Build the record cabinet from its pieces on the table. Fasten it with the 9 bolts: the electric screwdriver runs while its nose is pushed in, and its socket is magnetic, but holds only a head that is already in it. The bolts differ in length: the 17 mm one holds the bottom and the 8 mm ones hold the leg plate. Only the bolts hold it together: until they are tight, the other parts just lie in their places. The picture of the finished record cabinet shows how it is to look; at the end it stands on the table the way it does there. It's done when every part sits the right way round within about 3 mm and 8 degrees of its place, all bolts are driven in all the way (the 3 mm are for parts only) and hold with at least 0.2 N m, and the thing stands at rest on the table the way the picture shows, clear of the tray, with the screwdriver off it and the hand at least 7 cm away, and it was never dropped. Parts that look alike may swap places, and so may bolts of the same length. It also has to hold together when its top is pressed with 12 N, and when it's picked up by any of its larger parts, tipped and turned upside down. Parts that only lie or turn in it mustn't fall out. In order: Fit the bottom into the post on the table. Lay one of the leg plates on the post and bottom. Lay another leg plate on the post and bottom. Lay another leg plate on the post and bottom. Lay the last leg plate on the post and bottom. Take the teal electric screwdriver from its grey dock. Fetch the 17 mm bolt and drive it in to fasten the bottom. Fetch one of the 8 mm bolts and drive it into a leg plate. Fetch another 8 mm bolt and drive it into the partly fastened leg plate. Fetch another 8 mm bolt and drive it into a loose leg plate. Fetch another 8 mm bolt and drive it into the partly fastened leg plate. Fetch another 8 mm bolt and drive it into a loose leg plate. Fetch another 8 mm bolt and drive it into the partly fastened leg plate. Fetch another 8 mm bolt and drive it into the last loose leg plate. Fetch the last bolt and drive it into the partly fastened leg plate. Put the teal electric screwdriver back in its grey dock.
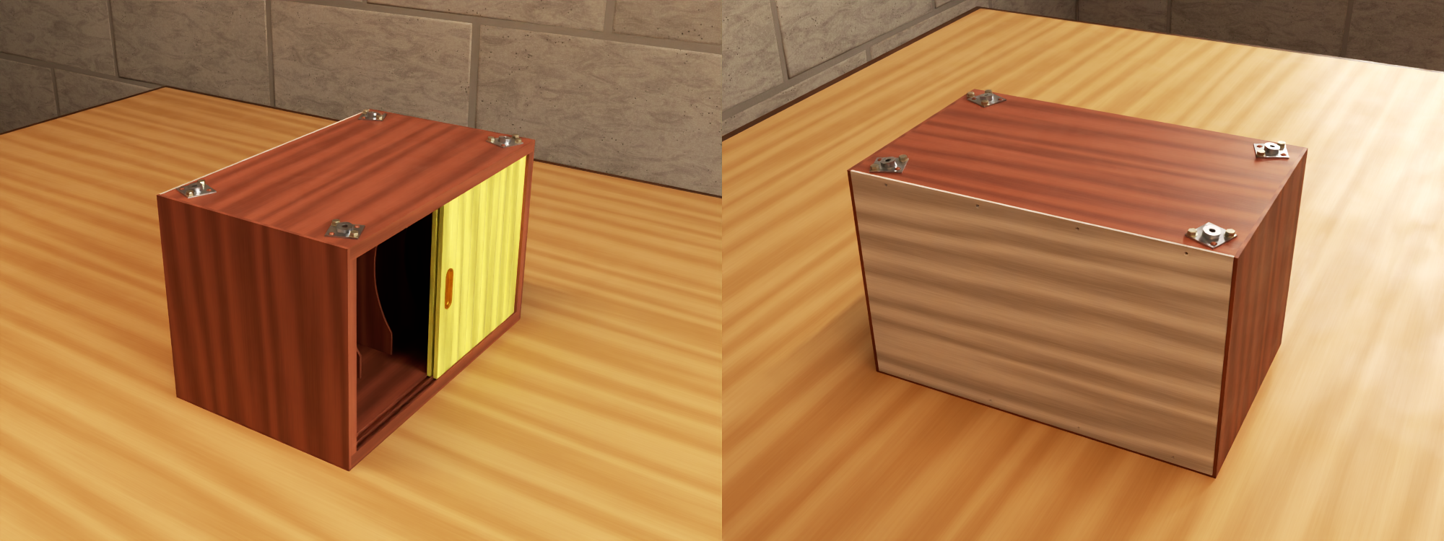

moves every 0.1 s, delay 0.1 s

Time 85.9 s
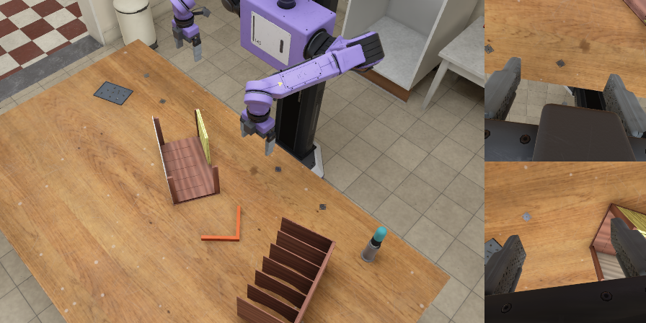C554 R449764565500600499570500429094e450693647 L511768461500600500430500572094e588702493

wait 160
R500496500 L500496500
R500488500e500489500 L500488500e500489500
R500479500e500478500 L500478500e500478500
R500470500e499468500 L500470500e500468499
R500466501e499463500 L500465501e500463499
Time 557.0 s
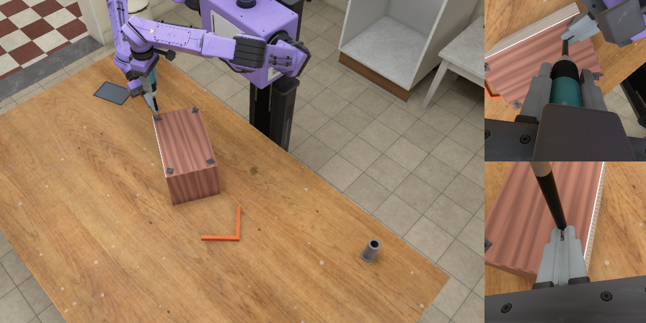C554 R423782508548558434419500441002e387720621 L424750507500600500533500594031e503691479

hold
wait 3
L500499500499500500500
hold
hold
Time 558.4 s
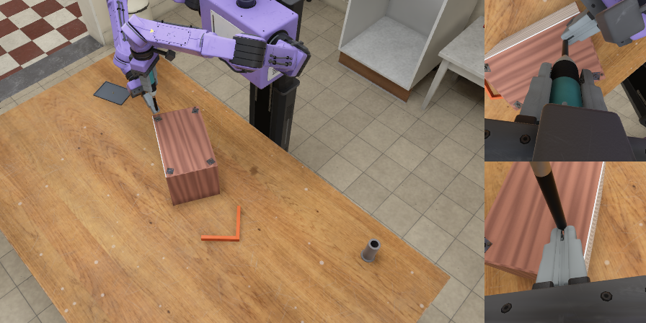C554 R423782508548558434419500441002e387720621 L424750507500600500534500594031e503691479

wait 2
R500500501500500500515
R500500501500500500508
hold
R500498501 L500498501
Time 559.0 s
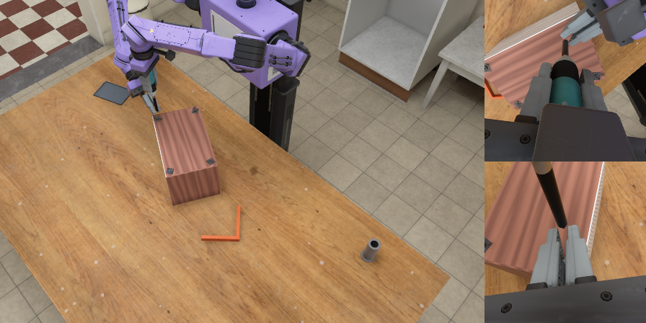C554 R423782508548558434419500441009e387720621 L424750507500600500534500594031e503691479

R498497503 L500496500
R493495508499498502500 L502491498500499500500
R488494515497496505500 L506487495500498500500
R480497525493491510500 L515485488500496500500
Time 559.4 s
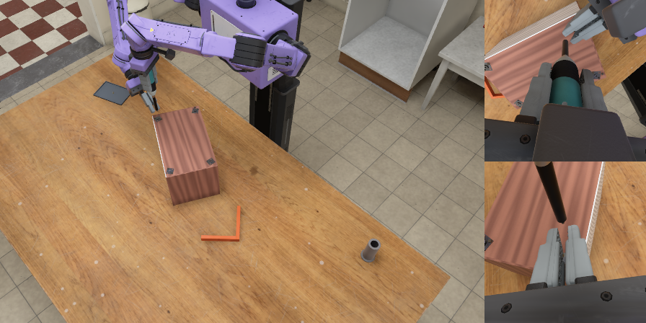C554 R422782509548558434420499440009e387720623 L424748506500600500533500594031e503691479

R472501534489487515500 L525486480500493500500
R465509542487484518500 L536491470500492500500e539496479
R461516546487483520500 L544498462500491500500
R459523549491483521500 L549505458500491500500
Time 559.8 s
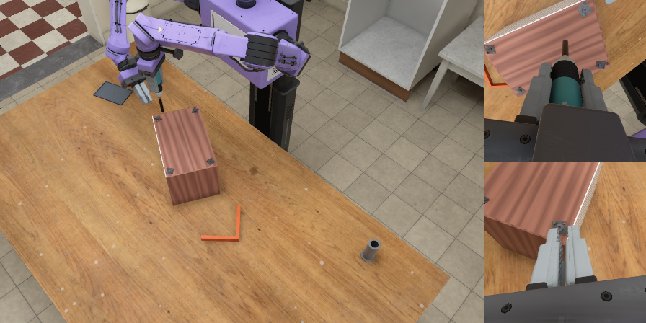C554 R413782520548558434431479431009e389724634 L432745500499600500527501596031e511688476

R458527550495484523500 L549509456500491499500
R457530551500485525500 L550512456500492499500e553512475
R456532551505486527500e513510526 L550514456500493499500
R454534551509487527500 L549517457500493499500
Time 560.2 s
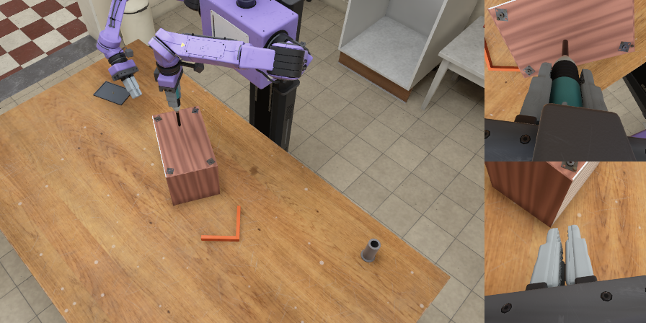C554 R397792539541568439455457421009e394731650 L450748484499600499516501599031e533692466

R454535551511487528500 L549519457500492499500
R454536551512486527500 L546520459500492499500
R454536552513485527500 L544520463500492500500
R454537552514484526500 L538519469500493500500
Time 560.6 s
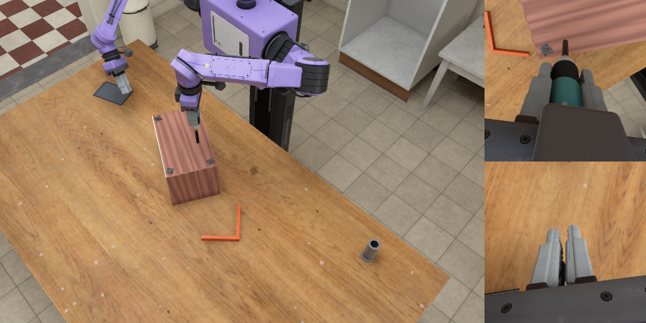C554 R382804555526585453481457412009e397733655 L465755470499600500507500600031e549699461

R454537551516484525500 L531518475500493500500
R453537551517482525500 L520515482500495499500
R454538550519481525500 L512511489
R455539549520480524500 L505507494
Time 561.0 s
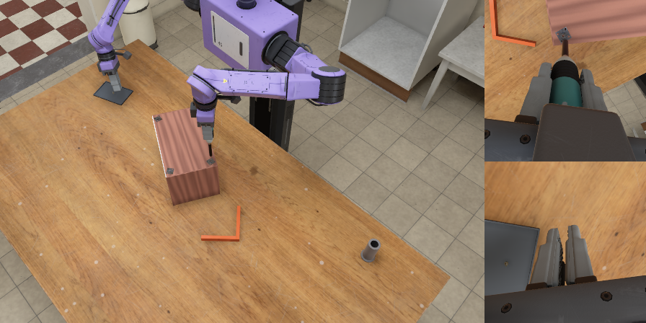C554 R369814569510595470506469405009e398734657 L473760463499600500501500600031e557704460

R458540547520481523500
R463538541517484518500
R471534533513488513500
R480527522508493508500
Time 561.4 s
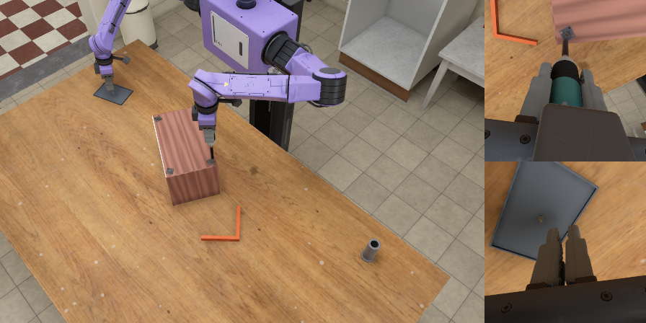C554 R356827584492599490530493405009e397735655 L474761462500600500501500600031e558705460

R488520514
R493511507
R497505503
hold
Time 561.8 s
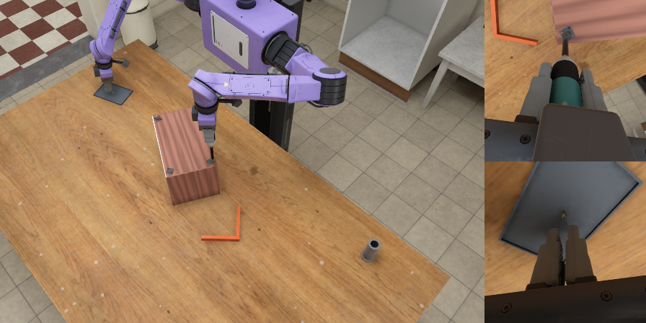C554 R352833588487599494534499406009e396735652 L474761462500600500501500600031e558705460

hold
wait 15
R501503500e500503500 L501501501
R501506499 L502504501
R501510498 L503507501
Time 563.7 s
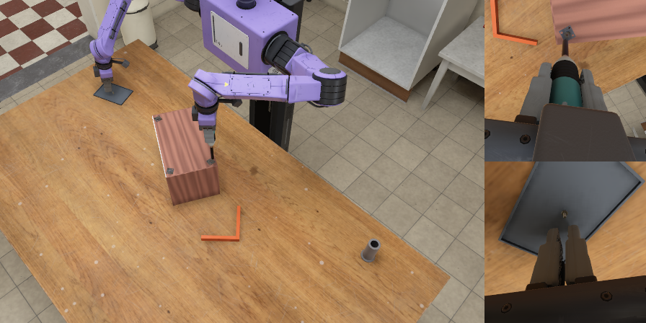C554 R352834588487599494534499406009e395735652 L474762463500600500501500600031e558706460

R501512498 L503508501
R501512498 L503508500
R501511499 L502506500
R500508500 L501504501
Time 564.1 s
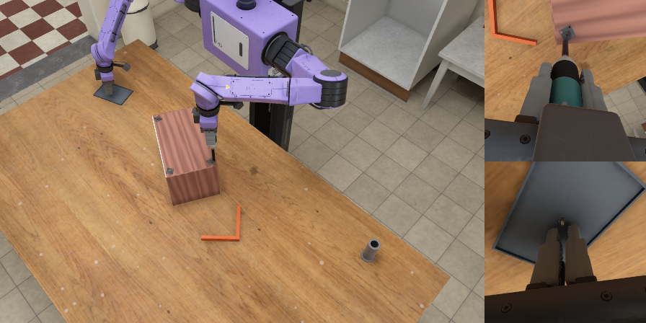C554 R352838587487599495534499406009e394736650 L475765463500600500501500600031e559707460

L500502501
R500503501
R500501500 L500500500
hold
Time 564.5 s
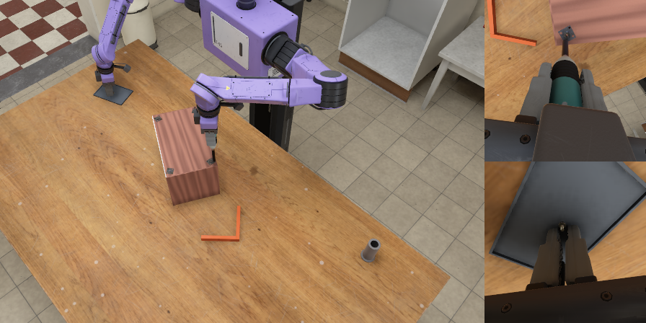C554 R352839587487599494534499406009e394736649 L475765463500600500501500600031e559707460

hold
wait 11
R500500500500500500491
hold
hold
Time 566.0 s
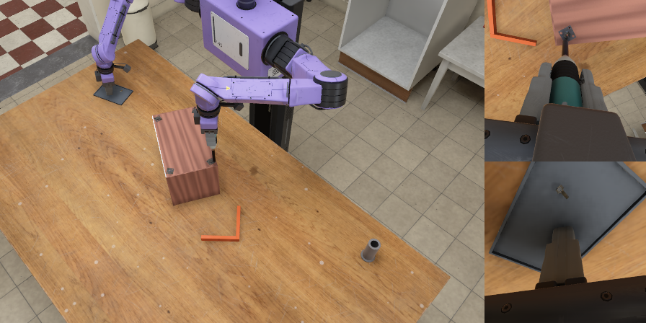C554 R352839587487599495534500406000e393736649 L475765463500600500501500600031e559707460

hold
hold
R500498500 L500501501
R501494499499501499500 L500503501
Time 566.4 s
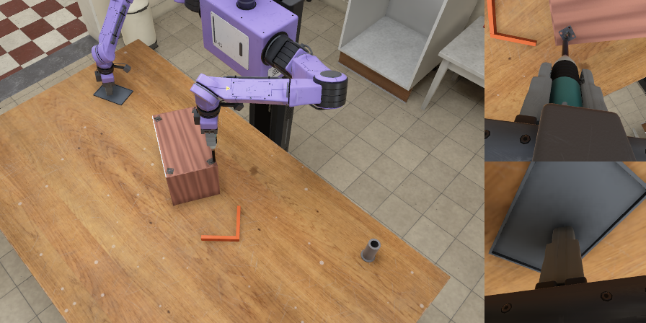C554 R352839587487599495534500406000e393736649 L475766463500600500501500600031e559707460

R504487495496504497500 L500505500
R510479489493509493500 L500506500
R519472479487516488500 L500507500
R527466469484521483500 L500507500
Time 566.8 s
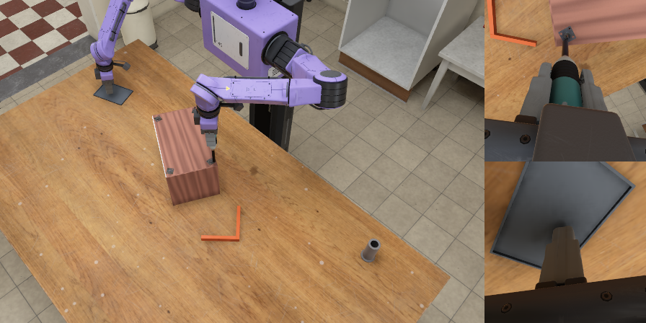C554 R355833585492599489526491404000e395735652 L475766463500600499501501600031e559708459

R535463460482523480500
R540461455482523478500
R543462452484522478500 L501505500
R543462451485521478500
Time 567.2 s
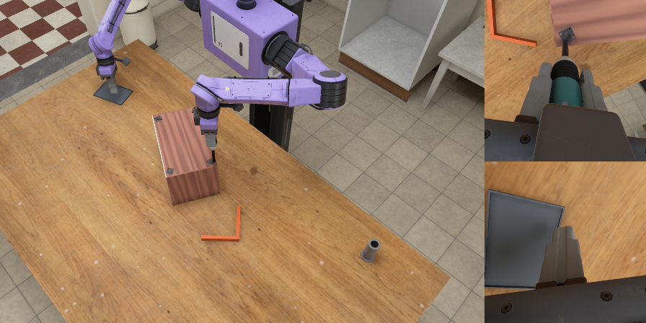C554 R365823573507596472500472404000e397735655 L475767463500600499501501600031e559708459

R544463450487519478500
R544464450488518478500
R545465450490516477500 L500505500
R544466450491515477500e492494487
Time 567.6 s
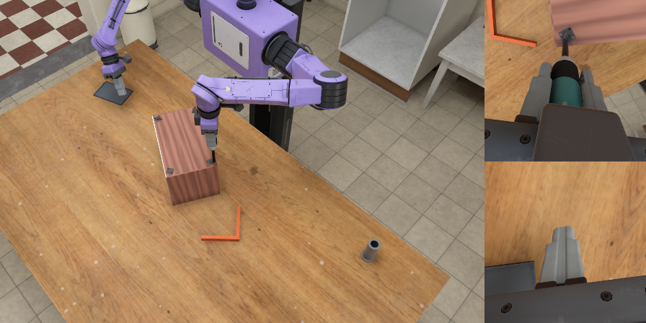C554 R379811558521587455471462412000e397734655 L475767463500600499501501600031e559708459

R544466449492515477500
R545467449492514476500 L500505500
R546467449492514476500
R546468449493513474500 L500505500
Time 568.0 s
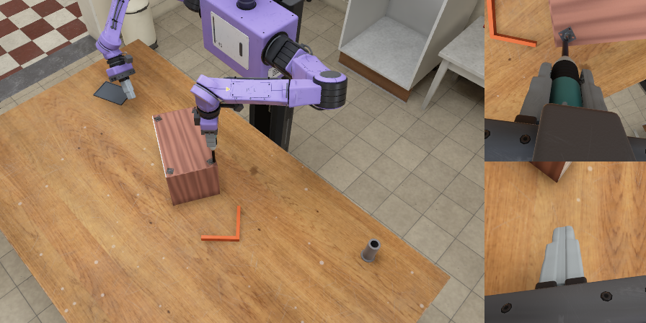C554 R396799539535573442445466424000e393730648 L475767463500600499501501600031e559708459

R546469449493513473500e488497474
R545470449494512471500
R544472449494512469500 L500505500
R542474450495510470500
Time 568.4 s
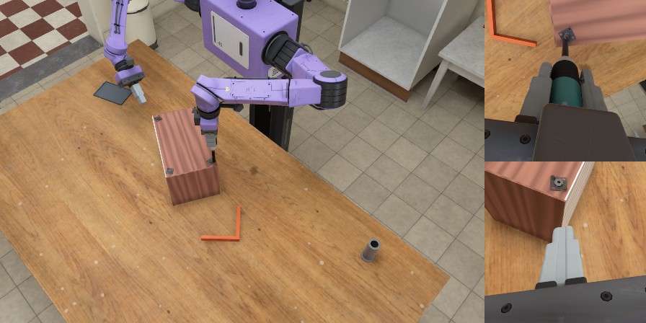C554 R411789523547556432427482434000e389729639 L475767463500600499501501600031e559707459

R538479454496508474500
R533484459497506481500
R524491470498504488500
R515495480
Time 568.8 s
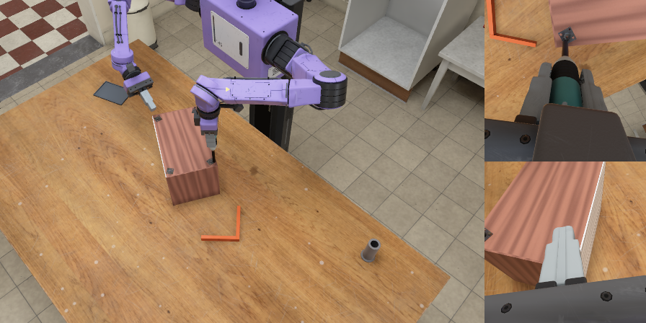C554 R421783511553543427420498440000e387731631 L475767463500600499501501600031e559707459

R507499490
hold
hold
R500500499
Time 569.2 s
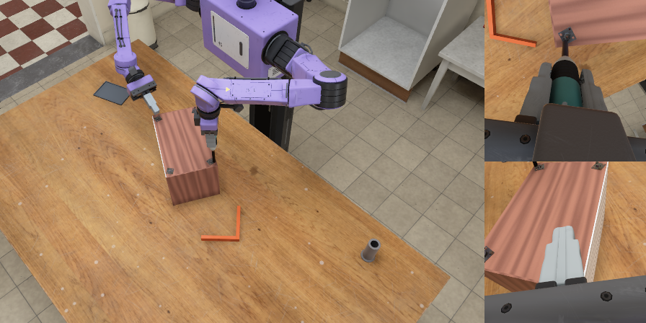C554 R424782507554540426419500441000e386732626 L475767463500600499501501600031e559707459

hold
hold
hold
hold
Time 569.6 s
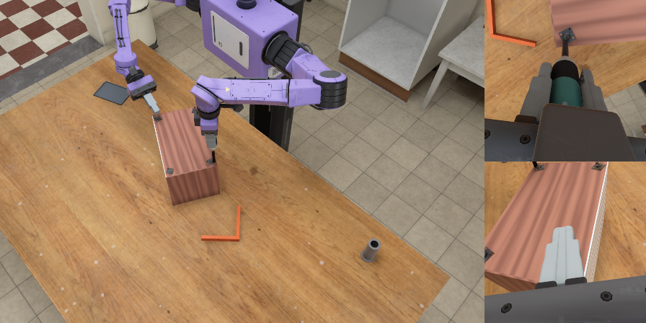C554 R424782507554540426419500441000e386732626 L475767463500600499500501600031e559707459

hold
hold
hold
hold
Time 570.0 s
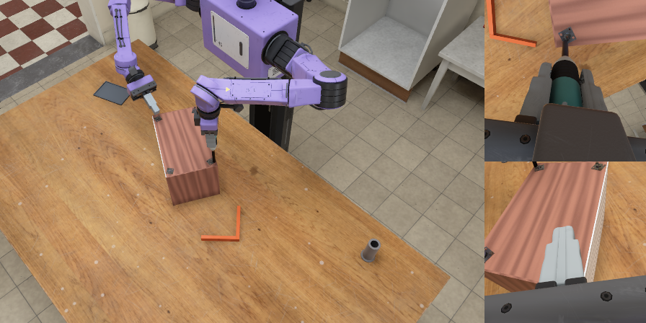C554 R424782507554540426419500441000e386732626 L475767463500600499501501600031e559707459

hold
hold
hold
hold
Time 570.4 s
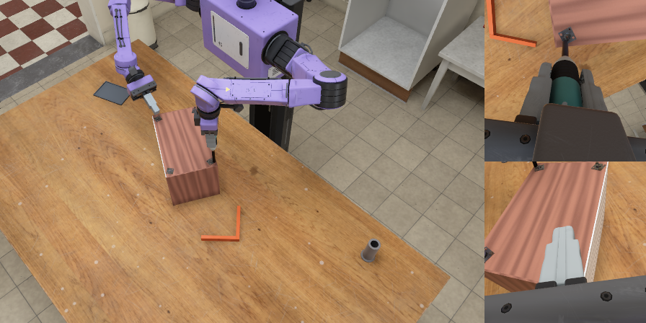C554 R424782507554540426419500441000e386732626 L475767463500600499501501600031e559707459

hold
hold
hold
hold
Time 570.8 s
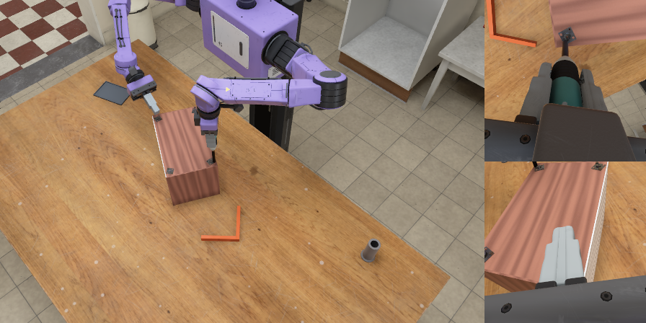C554 R424782507554540426419500441000e386732626 L475767463500600499501501600031e559707459

hold
hold
hold
hold
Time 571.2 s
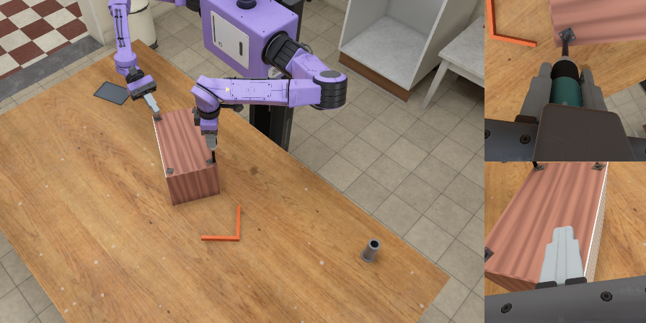C554 R424782507554540426419500441000e386732626 L475767463500600499501501600031e559707459

hold
hold
hold
hold
hold
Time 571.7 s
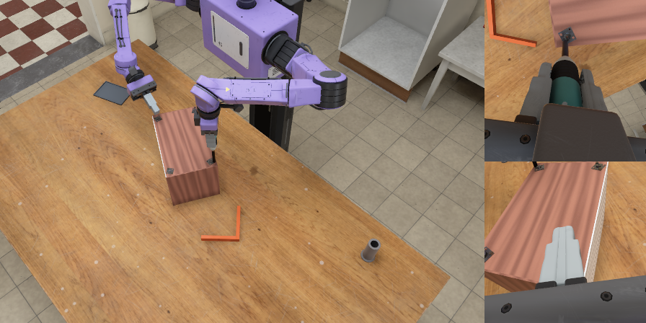C554 R424782507554540426419500441000e386732626 L475767463500600499501501600031e559707459

hold
hold
hold
hold
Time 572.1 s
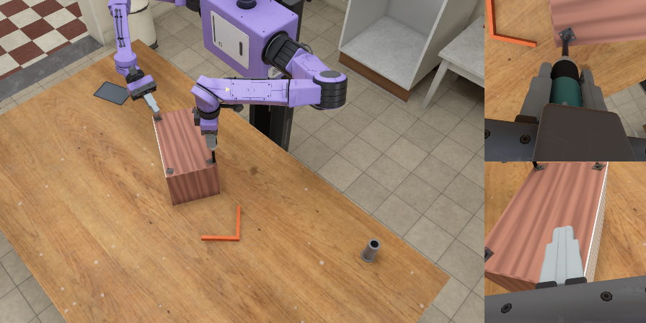C554 R424782507554540426419500441000e386732626 L475767463500600499501501600031e559707459

hold
hold
hold
hold
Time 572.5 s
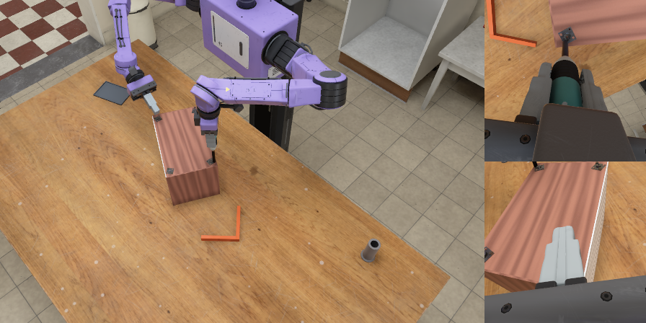C554 R424782507554540426419500441000e386732626 L475767463500600499501501600031e559707459

hold
hold
hold
hold
hold
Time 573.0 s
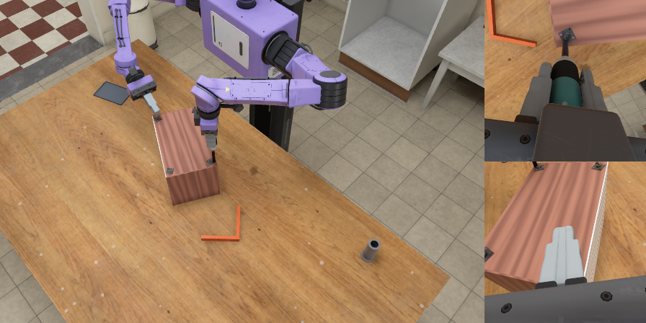C554 R424782507554540426419500441000e386732626 L475767463500600499501501600031e559707459

hold
hold
hold
hold
